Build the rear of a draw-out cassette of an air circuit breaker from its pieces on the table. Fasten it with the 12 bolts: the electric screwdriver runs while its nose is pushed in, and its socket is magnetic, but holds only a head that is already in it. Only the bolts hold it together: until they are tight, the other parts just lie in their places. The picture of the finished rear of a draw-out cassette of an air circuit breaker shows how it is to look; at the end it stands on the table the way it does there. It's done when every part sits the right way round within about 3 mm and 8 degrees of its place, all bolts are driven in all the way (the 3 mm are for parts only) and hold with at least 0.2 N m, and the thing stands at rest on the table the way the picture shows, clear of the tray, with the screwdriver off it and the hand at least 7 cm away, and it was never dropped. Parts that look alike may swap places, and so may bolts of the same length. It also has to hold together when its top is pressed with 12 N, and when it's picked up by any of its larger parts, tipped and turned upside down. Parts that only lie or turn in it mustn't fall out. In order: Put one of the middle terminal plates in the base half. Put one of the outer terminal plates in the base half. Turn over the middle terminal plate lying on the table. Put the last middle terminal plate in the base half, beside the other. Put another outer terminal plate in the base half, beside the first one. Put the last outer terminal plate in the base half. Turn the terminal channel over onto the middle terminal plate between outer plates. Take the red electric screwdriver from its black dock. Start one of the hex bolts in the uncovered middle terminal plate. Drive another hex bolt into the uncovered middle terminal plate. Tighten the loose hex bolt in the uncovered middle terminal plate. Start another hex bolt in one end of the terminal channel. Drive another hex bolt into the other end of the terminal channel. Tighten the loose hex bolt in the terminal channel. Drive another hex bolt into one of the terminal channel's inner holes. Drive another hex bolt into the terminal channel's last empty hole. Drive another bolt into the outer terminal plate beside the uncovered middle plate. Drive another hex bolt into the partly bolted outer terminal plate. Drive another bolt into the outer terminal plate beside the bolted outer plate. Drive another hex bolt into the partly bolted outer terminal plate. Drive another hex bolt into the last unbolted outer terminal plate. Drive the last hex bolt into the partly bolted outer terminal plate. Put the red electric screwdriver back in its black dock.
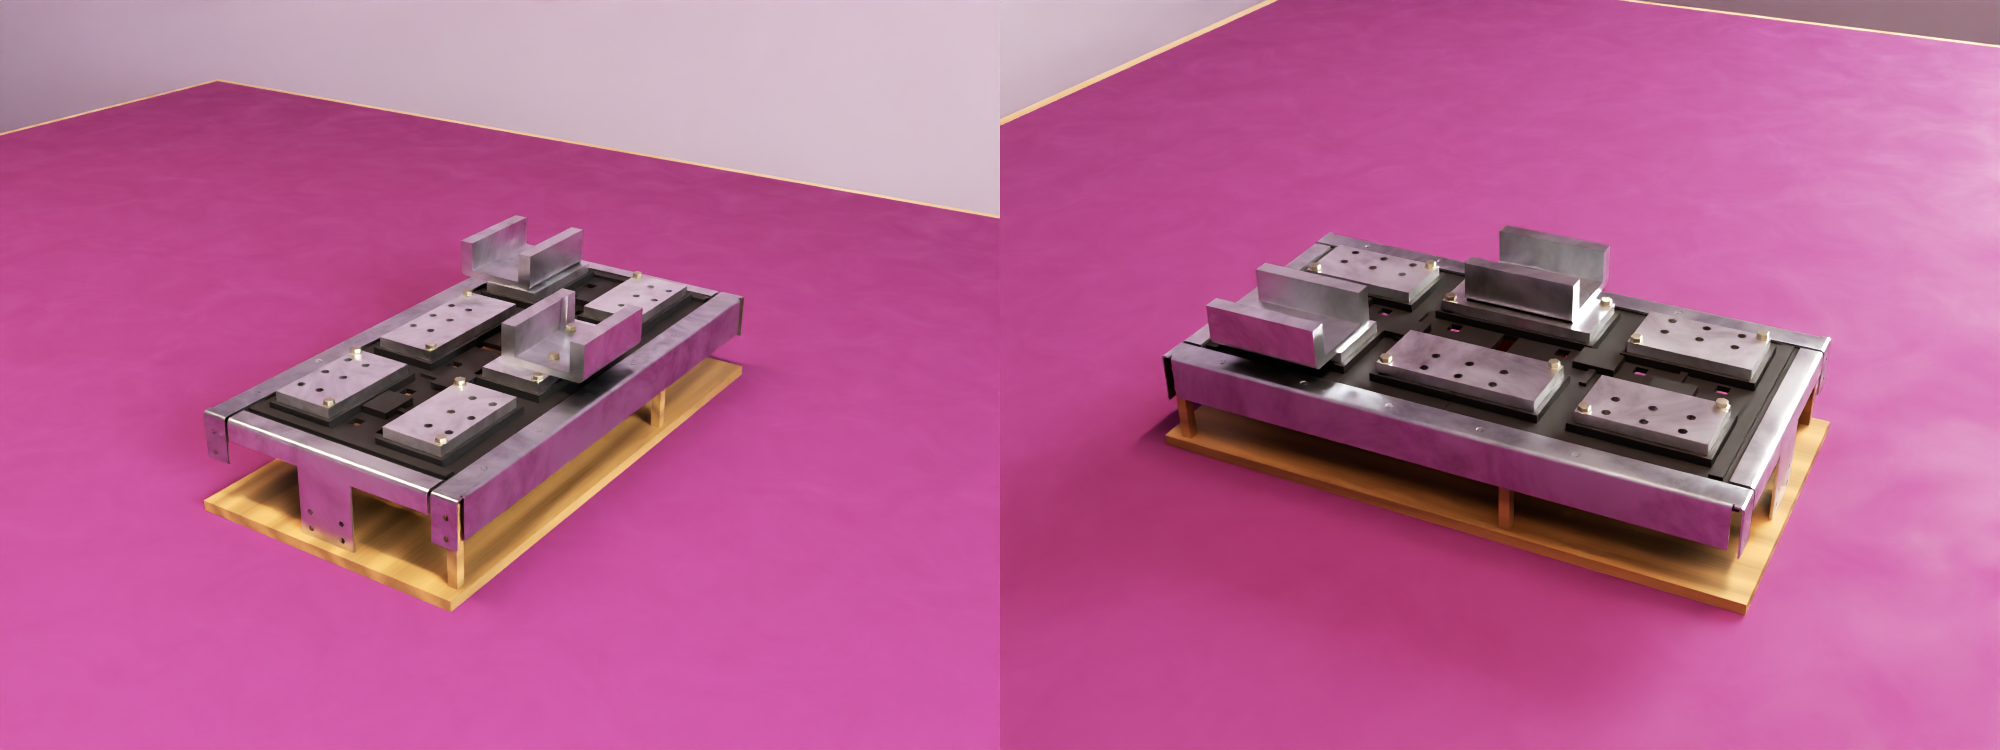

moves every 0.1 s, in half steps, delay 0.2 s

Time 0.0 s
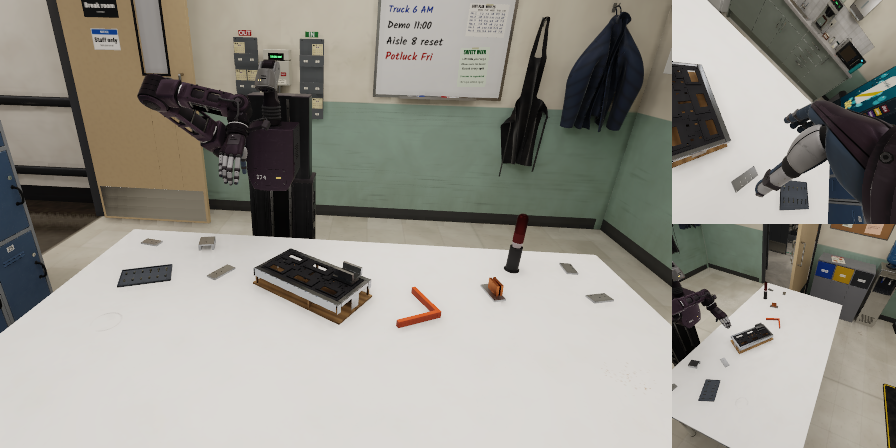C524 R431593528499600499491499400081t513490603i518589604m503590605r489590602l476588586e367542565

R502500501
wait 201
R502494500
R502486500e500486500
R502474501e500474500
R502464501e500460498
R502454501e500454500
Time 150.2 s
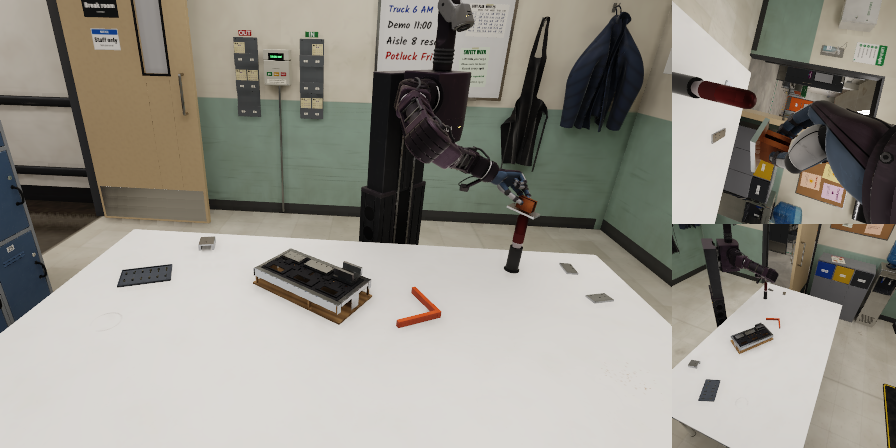C524 R640607528555555437578492562015t513525604i520552605m506552605r492536547l482535543e557558493

hold
hold
hold
hold
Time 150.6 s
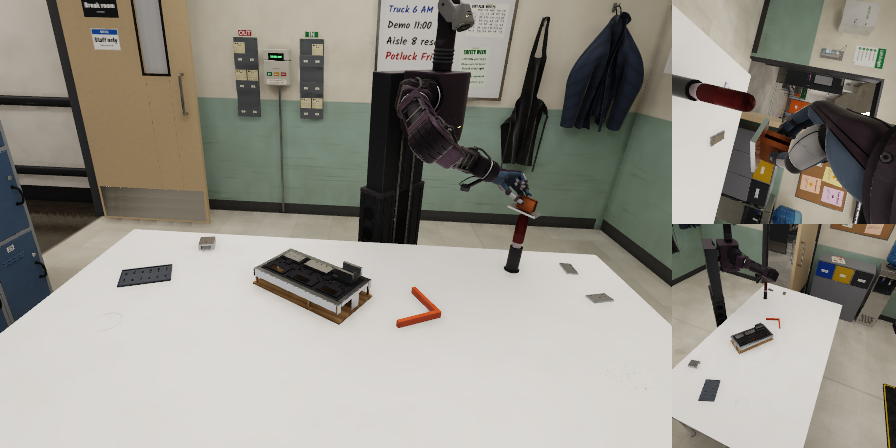C524 R641607528556555438578492563015t513525604i520552605m506552605r492536547l482535543e557558493

hold
hold
hold
Rm499492496
hold
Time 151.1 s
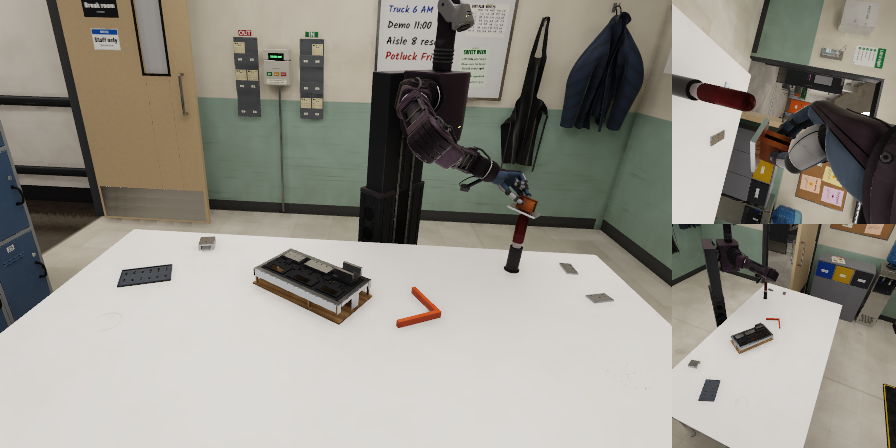C524 R640607528555555438578492562015t513525604i520552605m506552605r492536547l482535543e557558493

hold
hold
Rt500518494
R499500502504502499500
R498502499508502500500
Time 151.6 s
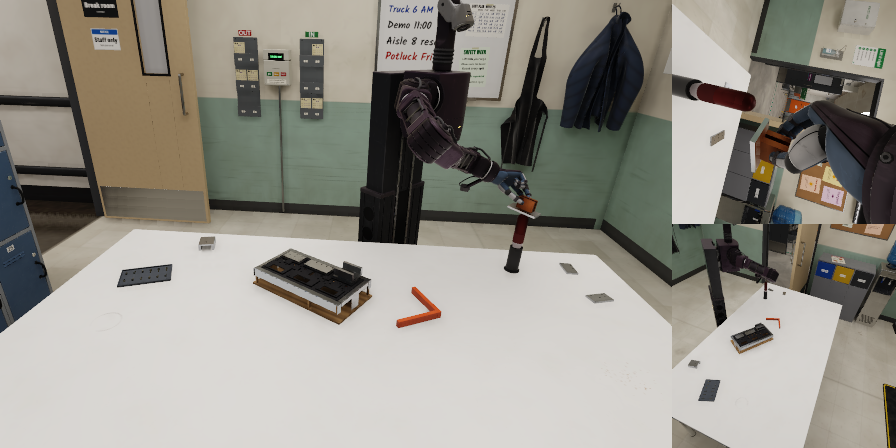C524 R640607528556555438578492562015t513525604i520552605m505552605r492536547l482535543e557558493

R495506495511504502500
R494508493515504501500
R494512493519506502500
R496514491523508501500t499518494
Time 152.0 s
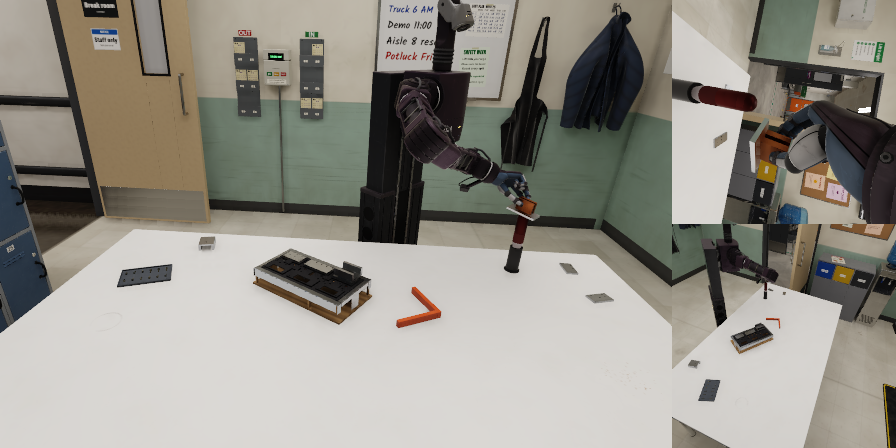C524 R639608527554559440579489560015t513525604i520552605m505552605r492536547l482535543e555558493

R493518487527510502500
R489520486531510501500
R488520484535512502500t500518494
R488522482537512501500
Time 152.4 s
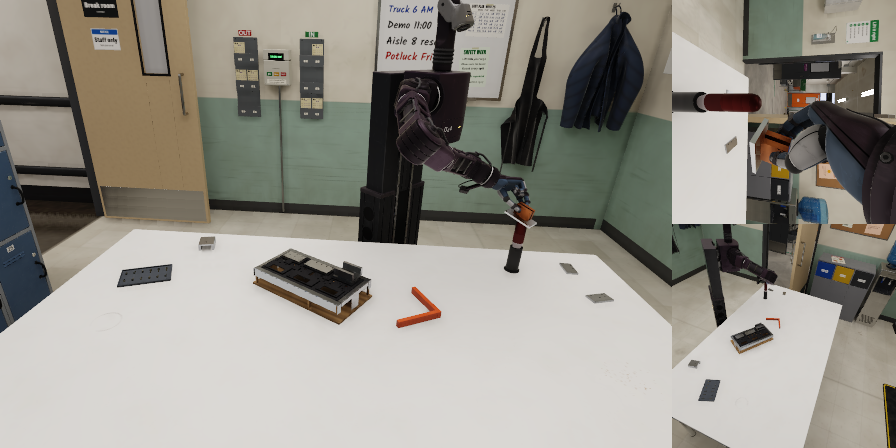C524 R638612525550570449582480553015t512525604i520552605m505553605r492536547l482535543e551559494

R489526480537512501500
R487526480537512501500
R488526482537512501500
R488524484535512502500t501518494
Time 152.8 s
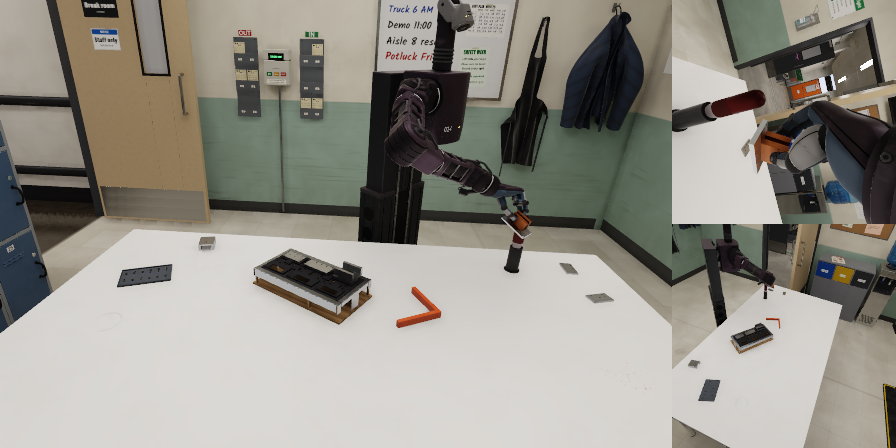C524 R636618521546582465587468539015t512525604i520552605m505553605r492536547l482535543e544560495

R488526484537512501500
R490526484537512501500i499492497
R490526482537512501500
R487526480537512501500t502518494
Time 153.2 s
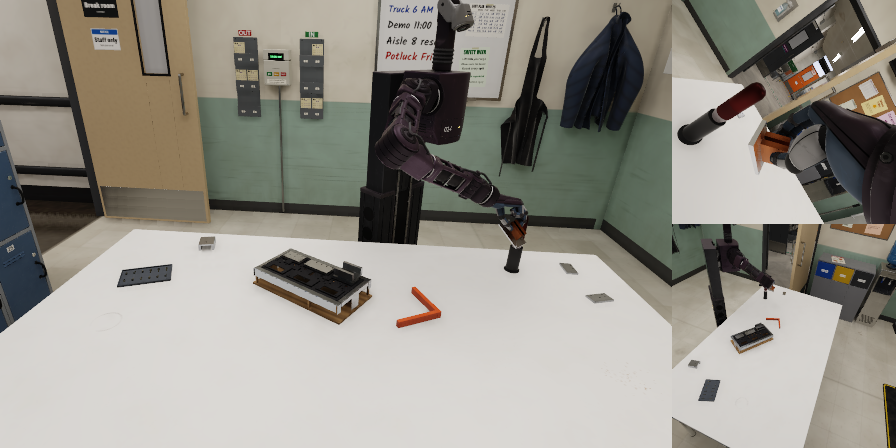C524 R633624517542589484590461522015t511525604i520551605m505553605r492536547l482535543e538563497

R487528478538512503500
R487528480538512503500
R487526480535512502500
R486526483535512502500
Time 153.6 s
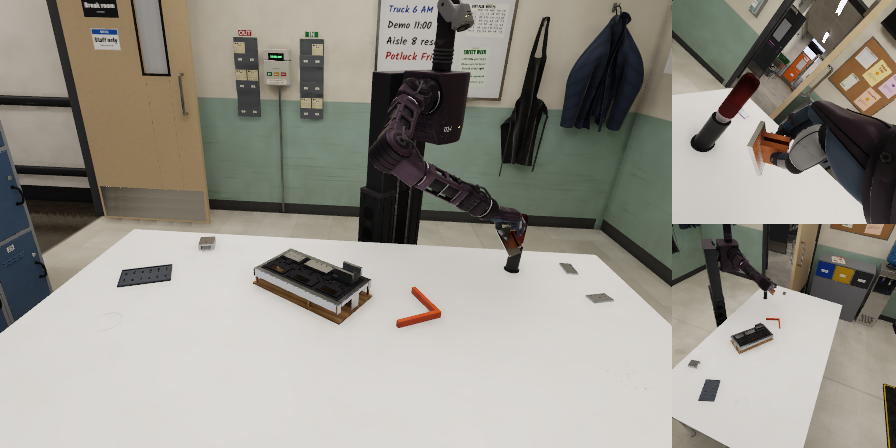C524 R630630513540592505592460504015t511525604i520551605m505553605r492536547l482535543e535566499

R486526483537514501500t503518494
R488526482537514501500
R489528480537512501500
R489530480537512501500
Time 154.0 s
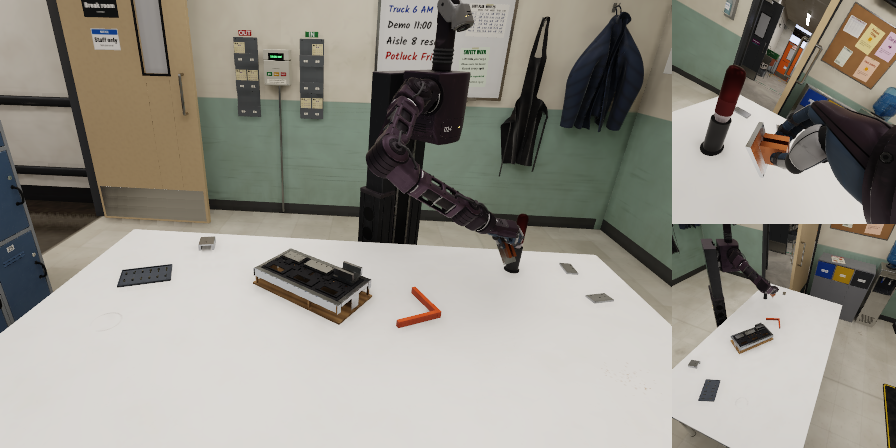C524 R628636509540588525591463485015t511525604i520551605m505553604r492536547l482535543e533570501

R489530480537512501500t504518494
R487530480538512503500
R485528481538512503500m499492497e514524507
R485530481535512502500
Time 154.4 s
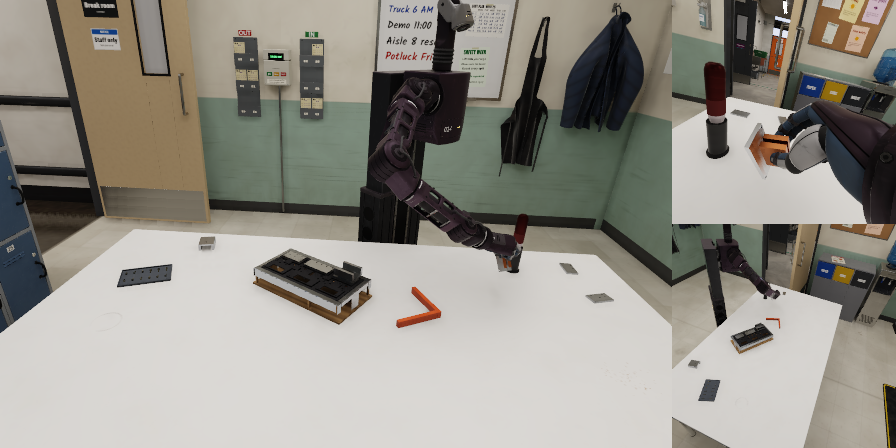C524 R625642505542579544590470468015t511524604i520551605m505552604r492536547l482535543e535574503

R486532483535512502500
R488532482535514502500t504519493
R490530482535512502500
R489528486533510502500
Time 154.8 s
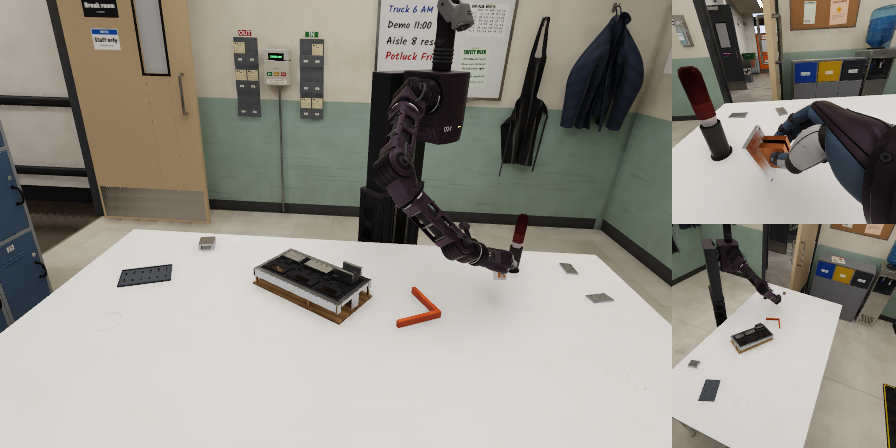C524 R622648501545566560587481455015t511524604i520551605m505552604r492536547l482535543e538579504

R489522490530510503500i498491497
R490520492525510502500t505519493
R492518492519506502500
R494520493513504501500
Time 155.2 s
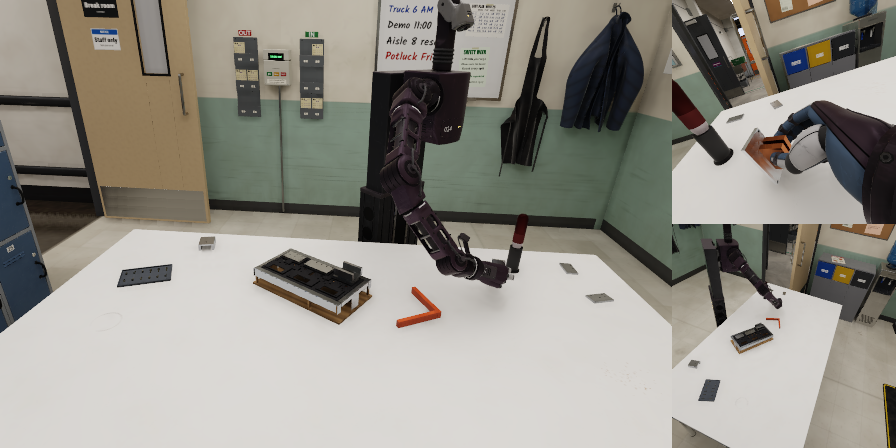C524 R620654498549552570583494445015t511525604i520552605m504553604r492536547l482535543e544584506

R497522497508502500500
R500522500
R500518500i499490496
R499516502t503519493
